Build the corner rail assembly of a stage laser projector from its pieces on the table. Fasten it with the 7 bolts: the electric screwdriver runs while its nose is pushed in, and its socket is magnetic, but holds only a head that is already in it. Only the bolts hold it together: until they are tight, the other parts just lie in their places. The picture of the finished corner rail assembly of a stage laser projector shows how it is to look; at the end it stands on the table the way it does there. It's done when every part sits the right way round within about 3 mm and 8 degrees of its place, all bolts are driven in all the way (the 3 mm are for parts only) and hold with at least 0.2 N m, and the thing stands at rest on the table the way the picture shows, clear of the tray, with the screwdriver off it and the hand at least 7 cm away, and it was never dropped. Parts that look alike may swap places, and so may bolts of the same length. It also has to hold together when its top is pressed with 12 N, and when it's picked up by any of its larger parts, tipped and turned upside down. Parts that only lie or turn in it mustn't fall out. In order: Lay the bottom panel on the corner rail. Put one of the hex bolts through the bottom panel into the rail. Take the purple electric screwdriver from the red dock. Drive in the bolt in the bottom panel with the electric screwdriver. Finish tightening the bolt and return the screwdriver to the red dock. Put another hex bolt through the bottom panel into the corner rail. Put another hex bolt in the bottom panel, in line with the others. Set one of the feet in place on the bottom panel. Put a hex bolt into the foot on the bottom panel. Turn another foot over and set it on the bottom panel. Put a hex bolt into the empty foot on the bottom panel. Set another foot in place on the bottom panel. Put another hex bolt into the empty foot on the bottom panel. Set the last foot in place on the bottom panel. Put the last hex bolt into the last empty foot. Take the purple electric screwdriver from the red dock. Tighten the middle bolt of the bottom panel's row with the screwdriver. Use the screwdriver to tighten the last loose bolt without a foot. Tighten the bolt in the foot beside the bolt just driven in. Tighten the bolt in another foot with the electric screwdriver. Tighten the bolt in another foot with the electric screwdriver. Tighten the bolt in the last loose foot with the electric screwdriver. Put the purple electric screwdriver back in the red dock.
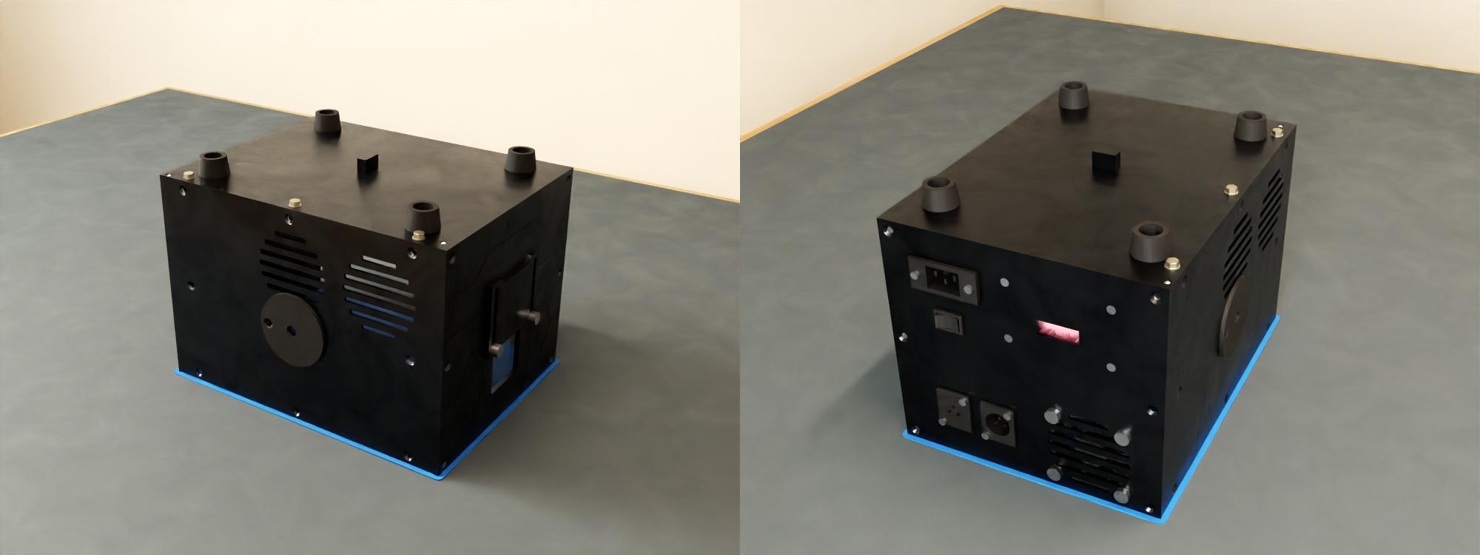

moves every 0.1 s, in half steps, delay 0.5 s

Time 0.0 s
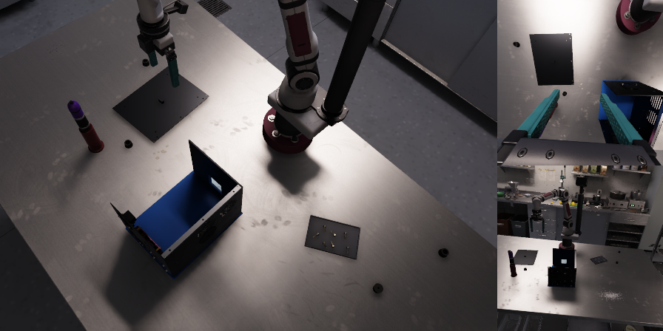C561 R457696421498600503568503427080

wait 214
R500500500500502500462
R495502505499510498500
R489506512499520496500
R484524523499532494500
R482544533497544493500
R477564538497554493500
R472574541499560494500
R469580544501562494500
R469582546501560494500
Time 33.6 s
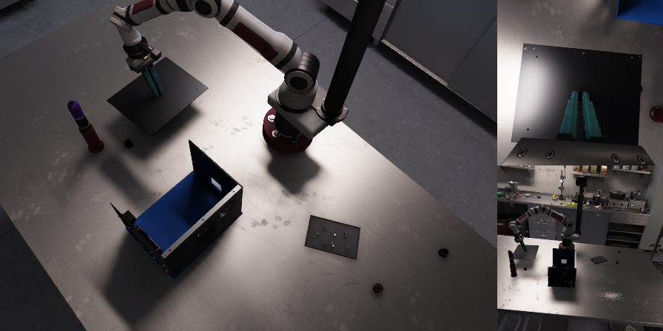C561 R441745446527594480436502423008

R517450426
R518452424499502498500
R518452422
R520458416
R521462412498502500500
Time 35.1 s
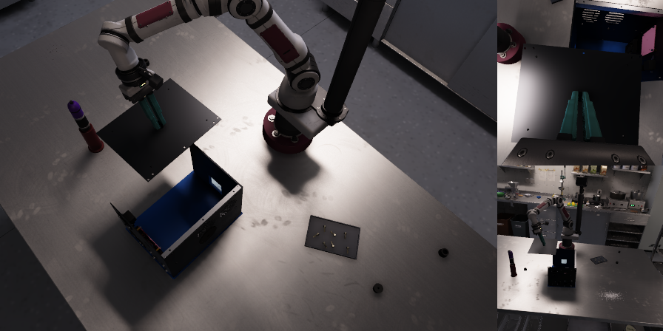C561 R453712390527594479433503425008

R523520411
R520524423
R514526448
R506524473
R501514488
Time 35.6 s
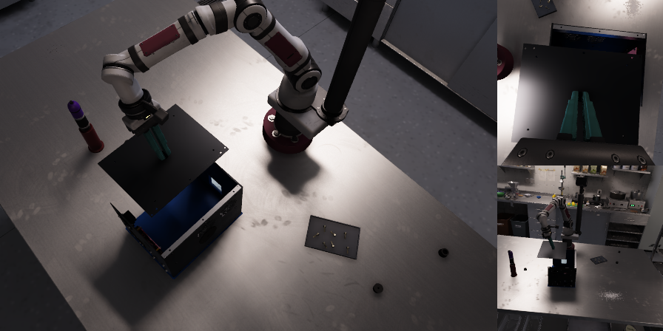C561 R459712367527594480433503426008

hold
hold
hold
hold
hold
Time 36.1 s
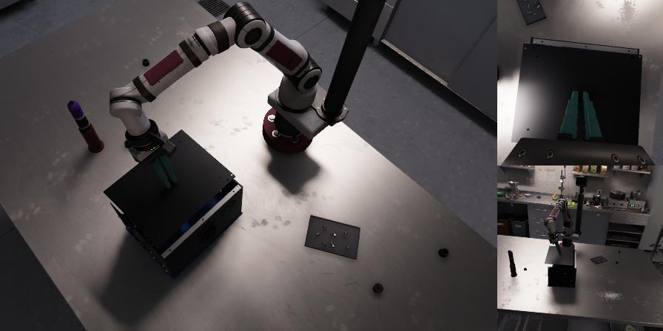C561 R462719353526594479433503426008

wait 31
R504500491
R511504478
R517506473
R515508479498498500500
R510510486
R503514495
R500512500
R500508502
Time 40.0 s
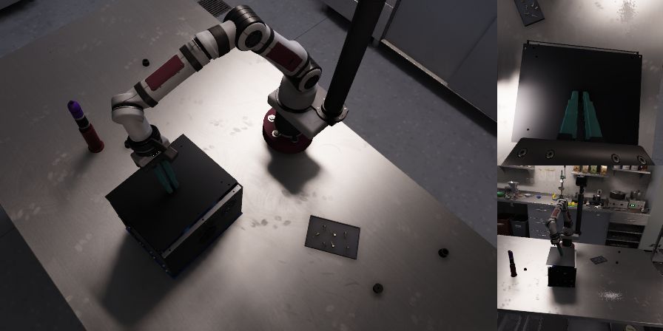C561 R464720349526594479433503426008

hold
hold
hold
hold
hold
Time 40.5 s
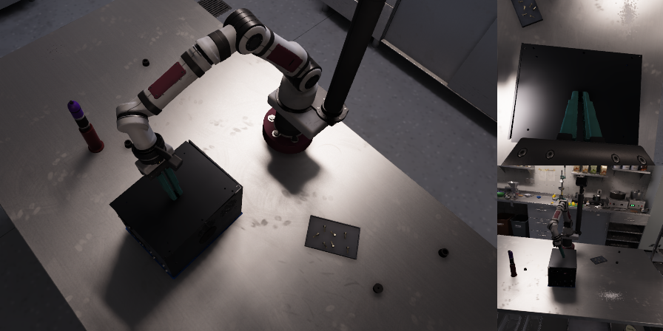C561 R466723348527594479433502425008

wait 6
R502502499
R503504497
R505504497
hold
R504504501
R504504501
R504504501
R504504501
R502502500
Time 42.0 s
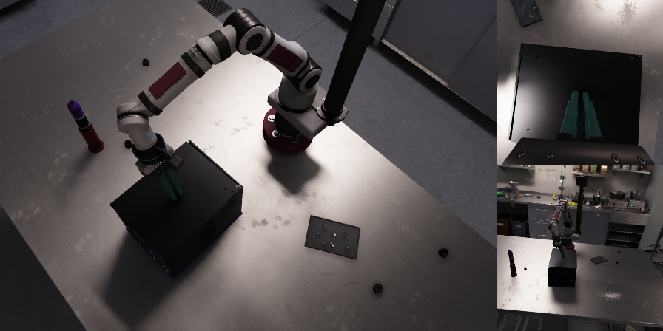C561 R466723347527594479433502426008

R500502502
hold
hold
hold
hold
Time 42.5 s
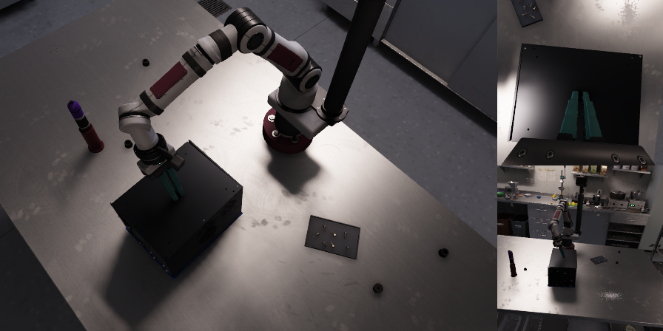C561 R467723348527594479433502425008

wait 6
R500502500500500500515
R500502500500500500512
hold
R500502500
R500494500
R500480500
R500468500
R498466500
R500474498
R500486500
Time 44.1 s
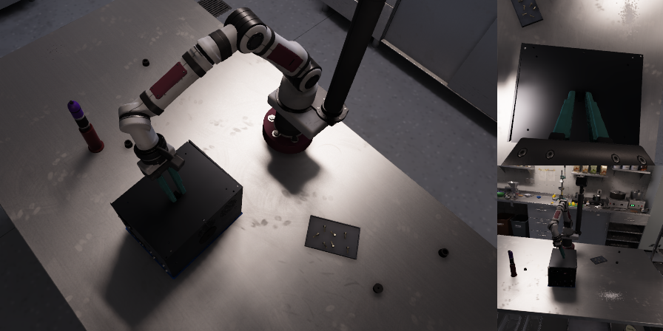C561 R467724348527594479433502425020

R500496500
hold
hold
hold
hold
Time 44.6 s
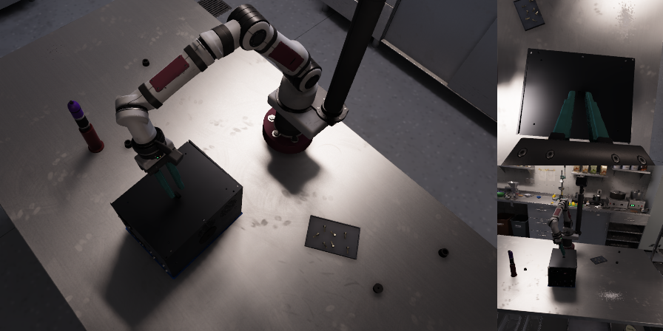C561 R466717348526594479433502426020

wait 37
R507494497500500500540
R522486493500500500540
R546484488500500500540
R572492482500500500540
R589504480
R597514482
R600520487
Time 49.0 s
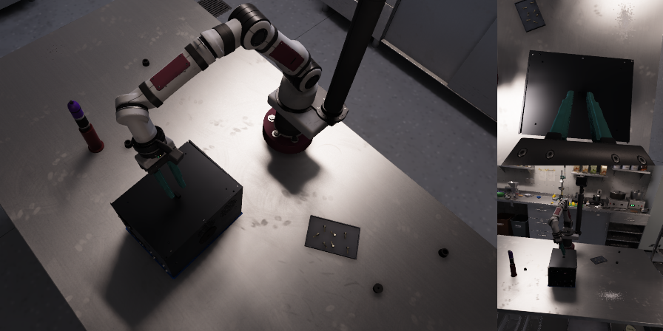C561 R468715347527594478433502426040

R601522489500498498500
R601524491500496498500
R603524491500492498500
R603526491500490498500
R601530491500488498500
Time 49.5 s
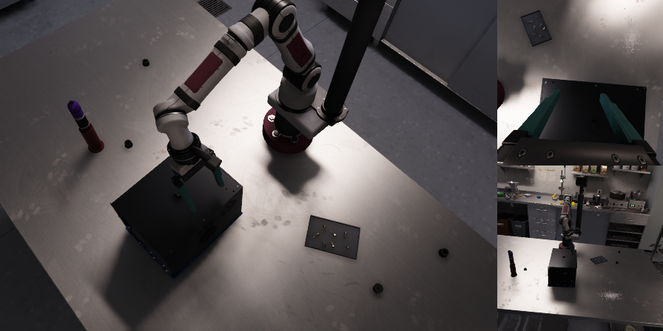C561 R491717343526594478433501426080

R600534493500486498500
R599536497499482498500
R599538497499480496500
R600542495501478496500
R597544496500476498500
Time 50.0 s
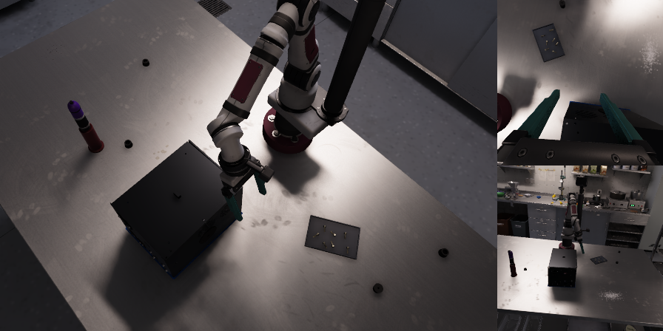C561 R514723341527594480437501422080

R595542498499474498500
R595542498499474498500
R595546500499474498500
R591548499499476498500
R583550497499478498500
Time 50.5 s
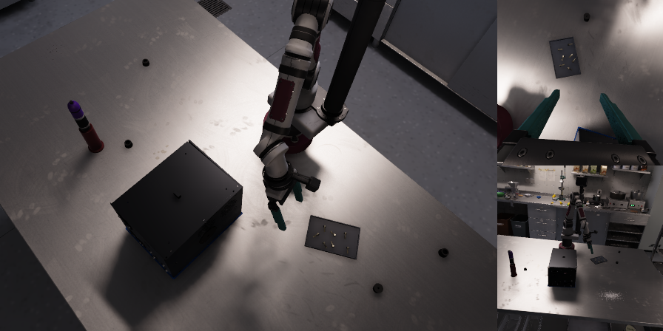C561 R543734340530594486453502412080

R566546497499482498500
R544540498499488498500
R523528499499492498500
hold
hold
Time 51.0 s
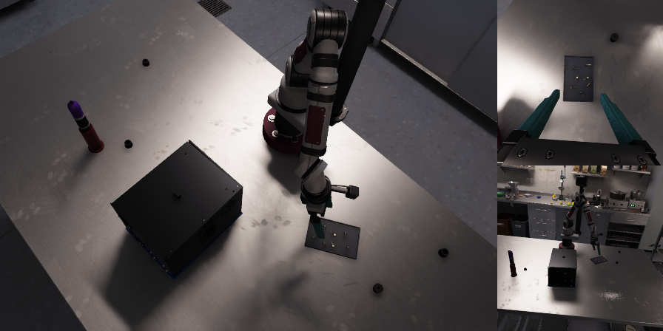C561 R564745340533594492472502404080

hold
hold
hold
hold
hold
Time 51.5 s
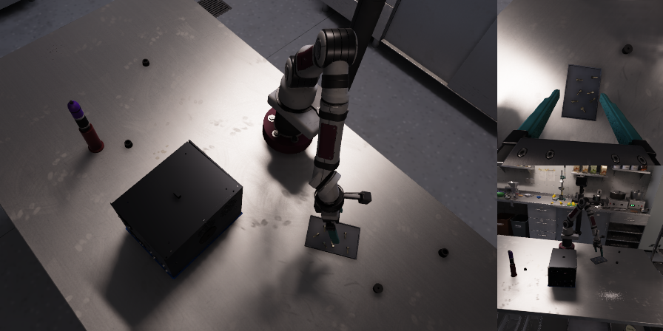C561 R573752340534594494480501402080

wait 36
R498502500499494504460
R492504498499482512460
R486510499497470520460
R484516500496458528463
R481522502494452534500
R477524503496448536500
R475526502496450534500
